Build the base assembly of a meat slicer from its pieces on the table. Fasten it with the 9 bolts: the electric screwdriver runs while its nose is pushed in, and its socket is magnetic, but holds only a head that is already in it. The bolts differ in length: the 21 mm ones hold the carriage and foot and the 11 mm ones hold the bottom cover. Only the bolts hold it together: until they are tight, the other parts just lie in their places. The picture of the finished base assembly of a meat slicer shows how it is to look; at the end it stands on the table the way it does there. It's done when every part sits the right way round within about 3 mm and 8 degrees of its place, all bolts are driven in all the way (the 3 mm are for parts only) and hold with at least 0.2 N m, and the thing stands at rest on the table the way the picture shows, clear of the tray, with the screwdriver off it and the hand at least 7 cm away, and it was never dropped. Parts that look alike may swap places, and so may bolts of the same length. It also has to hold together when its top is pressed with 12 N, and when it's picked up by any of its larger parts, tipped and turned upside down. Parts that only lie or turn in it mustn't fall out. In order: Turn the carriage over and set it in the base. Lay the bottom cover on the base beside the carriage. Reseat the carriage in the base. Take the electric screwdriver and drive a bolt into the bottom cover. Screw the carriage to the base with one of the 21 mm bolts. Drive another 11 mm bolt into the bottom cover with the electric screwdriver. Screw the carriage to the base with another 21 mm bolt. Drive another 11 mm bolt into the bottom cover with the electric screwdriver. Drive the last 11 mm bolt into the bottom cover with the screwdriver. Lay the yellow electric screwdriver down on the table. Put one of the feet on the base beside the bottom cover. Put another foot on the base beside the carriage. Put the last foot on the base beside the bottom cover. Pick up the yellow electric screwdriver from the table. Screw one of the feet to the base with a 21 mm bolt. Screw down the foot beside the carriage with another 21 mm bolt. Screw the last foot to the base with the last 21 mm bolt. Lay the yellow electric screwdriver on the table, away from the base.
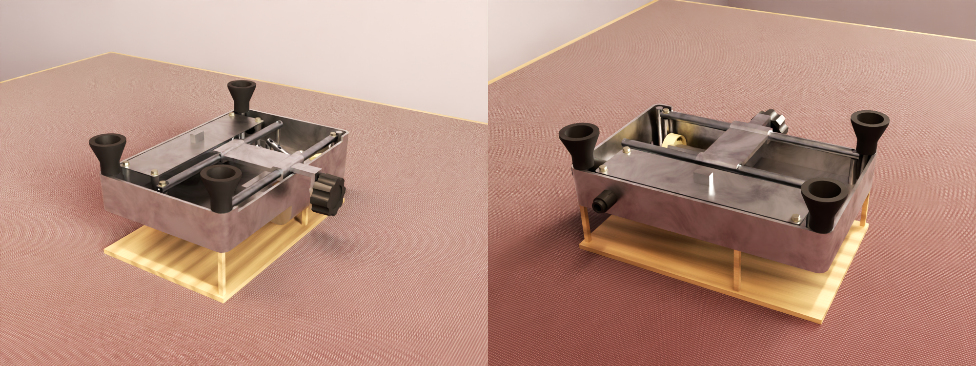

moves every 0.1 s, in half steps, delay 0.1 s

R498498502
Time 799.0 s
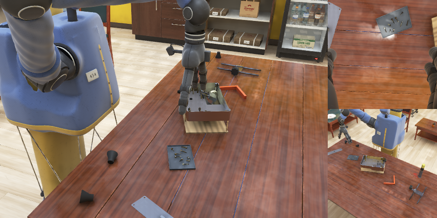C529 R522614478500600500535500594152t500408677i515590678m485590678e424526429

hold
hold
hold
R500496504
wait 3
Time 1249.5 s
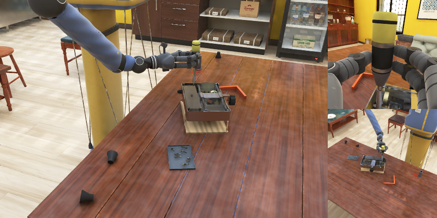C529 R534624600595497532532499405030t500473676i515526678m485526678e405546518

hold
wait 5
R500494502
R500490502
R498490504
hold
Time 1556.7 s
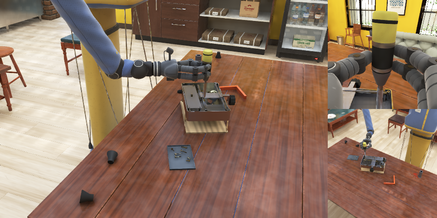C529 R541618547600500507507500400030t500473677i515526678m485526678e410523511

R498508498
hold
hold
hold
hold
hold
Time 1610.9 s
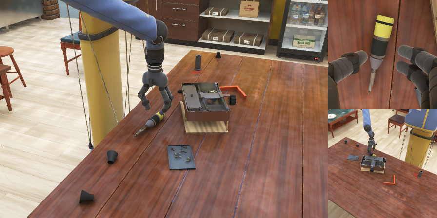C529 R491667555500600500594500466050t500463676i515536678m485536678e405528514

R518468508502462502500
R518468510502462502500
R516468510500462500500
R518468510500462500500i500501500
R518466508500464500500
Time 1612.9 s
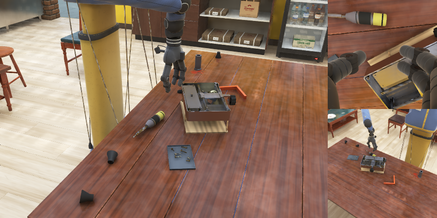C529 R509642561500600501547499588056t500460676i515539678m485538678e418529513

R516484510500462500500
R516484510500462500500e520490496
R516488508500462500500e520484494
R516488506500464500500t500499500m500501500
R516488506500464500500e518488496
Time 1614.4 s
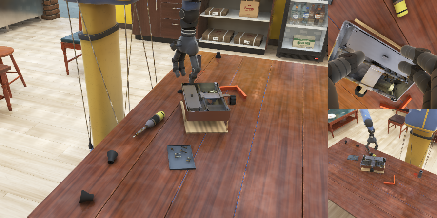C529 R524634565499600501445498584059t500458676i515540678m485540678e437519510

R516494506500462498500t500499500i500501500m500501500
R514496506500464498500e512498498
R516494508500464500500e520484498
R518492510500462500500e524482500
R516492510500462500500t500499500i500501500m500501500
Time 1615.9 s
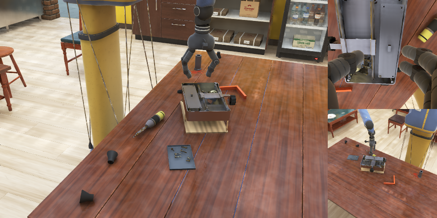C529 R538632569498600501400499492063t500457676i515542678m485542678e455513510

R516498508500462498500e512496502
R516498510500462500500
R518498510500464500500
R516500508500464500500
R516500508500462498500
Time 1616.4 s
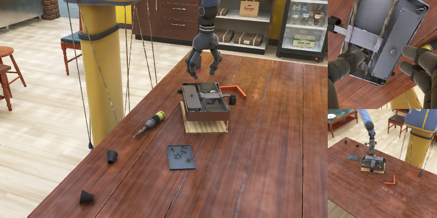C529 R543632570499600501409499458063t500457676i515542678m485542678e460513511

R516500510500462498500
R516502510500462498500
R516504508500464500500
R514508506500464500500
R514512508500462498500e514500504
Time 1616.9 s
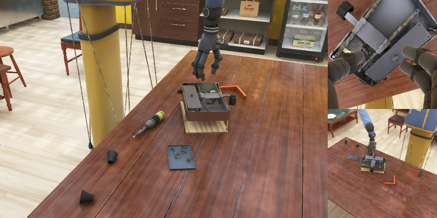C529 R548634572499600501430500429063t500457676i515542678m485542678e465514512

R514514508500462498500
R518514506500464498500
R516516506500464500500
R516516506500462500500
R516514506500462498500
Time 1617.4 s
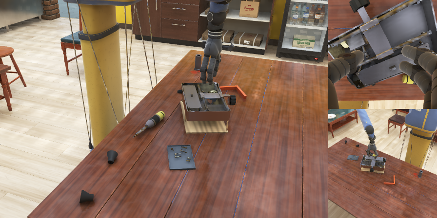C529 R552639573499600501459501409063t500457676i515542678m485542678e470515514

R514514508500462498500
R514514508500464498500
R514512508500466498500
R514510508500470500500
R512508508500474500500
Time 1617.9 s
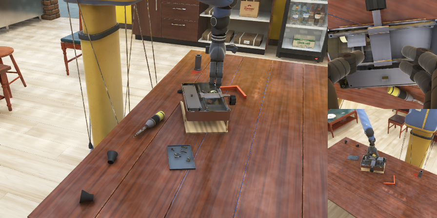C529 R557643574500600502492501400063t500457676i515542678m485542678e474517515

R508506506500480498500
R504504504500484498500e504496502
R502500504500490500500
hold
hold
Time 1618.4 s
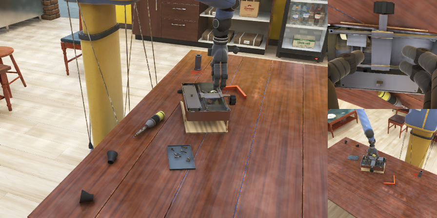C529 R559645575499600502508502400063t500457676i515542678m485542678e478516517

hold
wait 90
R498498498t500504500i500495500m500495500
R496504482498500500500
R494508464t500509500i500491500m500491500
R492508458498502498500t500511500i500489500m500489500
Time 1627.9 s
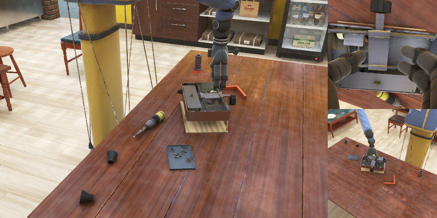C529 R558646572499600501508501400056t500460676i515539678m485539678e477517516

R492506456t500503500i500498500m500497500
R490508458498502500500t500510498i500492498m500492498
R492510462498502500500t500512497i500490498m500490498
R492512462t500519494i500485496m500485496
R492512464t500513496
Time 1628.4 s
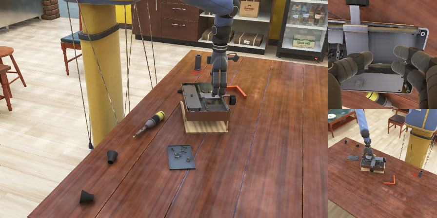C529 R557649560500600500506500400028t500475674i515526676m485526676e471517514

R494514476t500511497i500489498m500489498
R496516488498502500500t500509498i500491498m500491498
R496518498t500508499i500491499m500492499
R498516502t500507499i500492499m500492499
R498510502t500506499i500493499m500493499
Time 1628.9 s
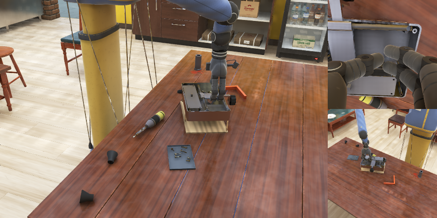C529 R555654555499600499505500400000t500492670i515511673m485511673e468518514

Rt500506499i500494499m500493499
Rt500506499i500494499m500494499
R500496504t500507498i500494499m500494499
R500496504i500493498m500493498
Rt500506498i500494498
Rt500505499i500495499m500495499
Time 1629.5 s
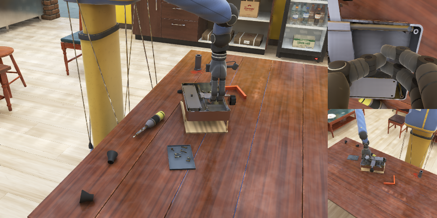C529 R555655555500600499505499400000t500495671i515506674m485506674e468519514

Rt500503500i500497500m500497500
Rt500502500i500498500
Rt500491504i500506503m500506503
hold
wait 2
Rt500499501
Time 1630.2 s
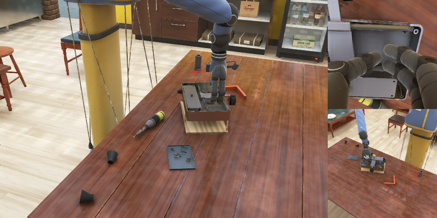C529 R555655555500600499505499400003t500486676i515512678m485512678e468519514

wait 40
R498498502
R498512504
R496524506
R494522506
R492514504
R492506502
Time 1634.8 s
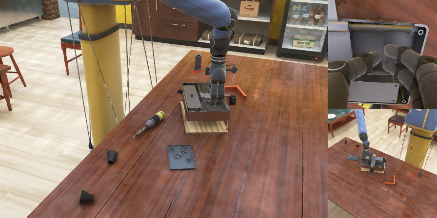C529 R555660555499600499505499400003t500486677i515512678m485512678e469521515

R492502502500500498500
hold
hold
hold
hold
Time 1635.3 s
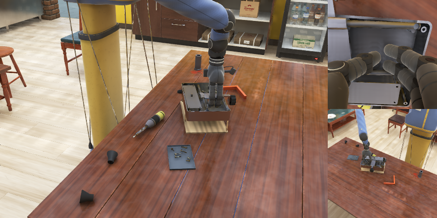C529 R554661555500600499505499400003t500486677i515512678m485512678e468522515

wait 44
R498498502
R496498502
R494498502
R494498504
hold
R496498502
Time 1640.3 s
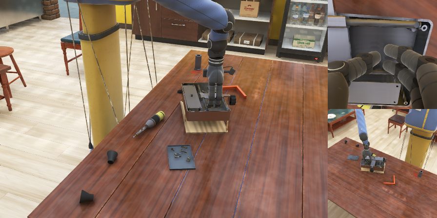C529 R553661555500600499505499400003t500486677i515512678m485512678e467522515

R494498502
R494496502
R494496502
Rm500501500
hold
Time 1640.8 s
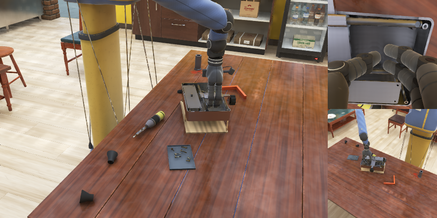C529 R552661555500600499505499400003t500486677i515512678m485512678e467522514

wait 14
Rm500501500
hold
hold
hold
hold
hold
hold
hold
hold
hold
hold
hold
hold
hold
Rm500501501
hold
hold
hold
hold
hold
Rm500501500
hold
hold
hold
hold
hold
hold
hold
hold
hold
hold
hold
R494498500
hold
R492498500m500502500
R490496500
hold
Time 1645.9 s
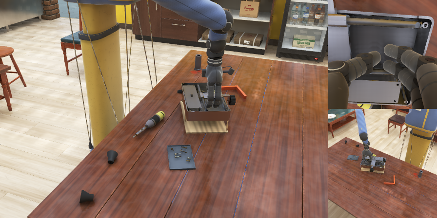C529 R552661555500600499505499400004t500486677i515512678m485513678e466522514

hold
hold
hold
hold
Rm500500501
hold
hold
hold
Rm500499500
hold
Rm500499499
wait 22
Rm500500501
hold
hold
hold
hold
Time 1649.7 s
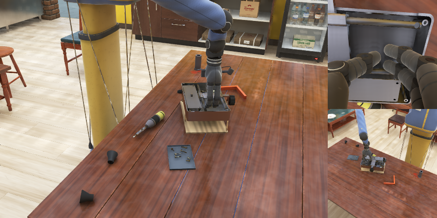C529 R551661555500600499505499400004t500486677i515512678m485513678e466522514

Rm500500499
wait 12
R504496504
R506492504
R504480504e508488500
R502468506t500497500i500504500m500503500
R504458506
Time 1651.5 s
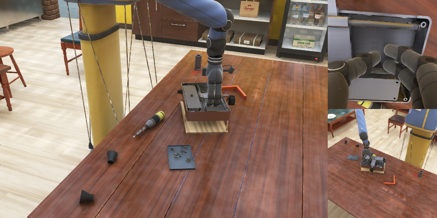C529 R552659555500600499505499400004t500486677i515512678m485513678e467520514

R500454512t500495500i500506500m500505500
R496446526t500488500i500512500m500513500
R494442544t500495500i500505500m500505500
R492446552t500489500i500511500m500511500
R492452554t500496500i500504500m500504500
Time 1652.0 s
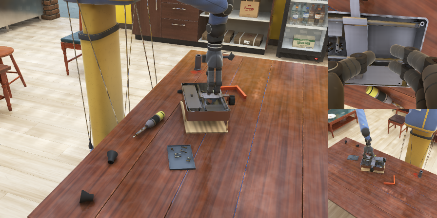C529 R552646562501600499505499400024t500476677i515522678m485522678e466515513

R488464552t500488500i500512500m500512500
R486474546t500496500i500504500m500504500
R488482536t500490500i500511500m500511500
R492486526t500485500i500516500m500516500
R494492514t500477500i500523500m500523500
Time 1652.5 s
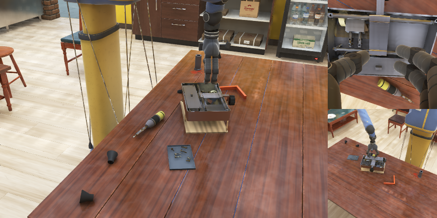C529 R549638573501600499505499400047t500464677i515534678m485534678e468514513

Rt500473500i500527500m500527500
Rt500473500i500528500m500528500
Rt500472500i500523500m500523500
Rt500472499i500525500m500525500
Rt500483500i500521499m500522499
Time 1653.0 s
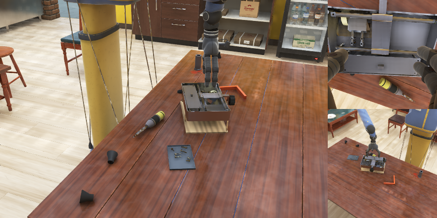C529 R549638574500600499505499400125t500424678i515572679m485572679e469514513

Rt500490499m500515499
Rt500496499
hold
hold
Rt500499500
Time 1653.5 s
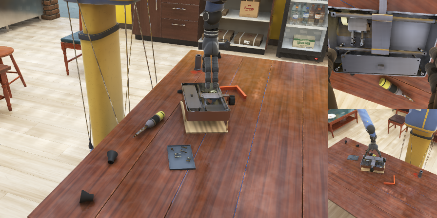C529 R549638574500600499505499400152t500408676i515590678m485591678e469514513

hold
hold
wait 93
R502500504t500506500i500494500m500494500
R512514508t500512500i500487500m500487500
R520528510t500512500i500488500m500488500
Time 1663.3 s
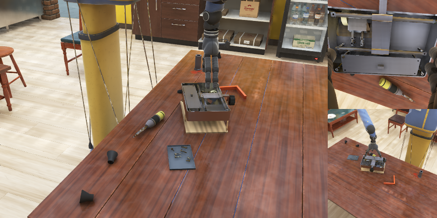C529 R549638574500600499505499400152t500409677i515589678m485589678e469514514

R524534512t500510500i500488500m500489500
R520532510t500507500i500488500m500488500e526514510
R516528508t500506500i500488500m500488500
R510524504t500506500i500488500m500488500
R506524504t500507500i500488500m500488500
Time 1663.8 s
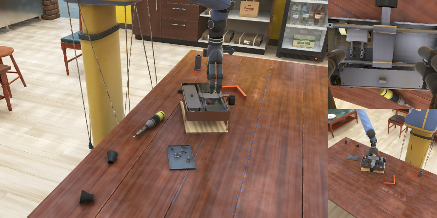C529 R555647576500600499505499400121t500425677i515568678m485569678e476518516

R506524506t500507500i500488500m500488500
R508522504t500508500i500488500m500488500
R508520502t500509500i500488500m500488500
R504510502t500510500i500488500m500488500
Rt500510500i500495500m500495500
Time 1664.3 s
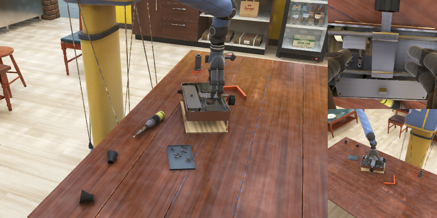C529 R557654576500600500505500400093t500436677i515551678m485552678e479522518

Rt500510500i500495500m500495500
Rt500509500m500497500
Rt500511500
Rt500502500i500496500m500496500
Rt500509499i500491499m500491499
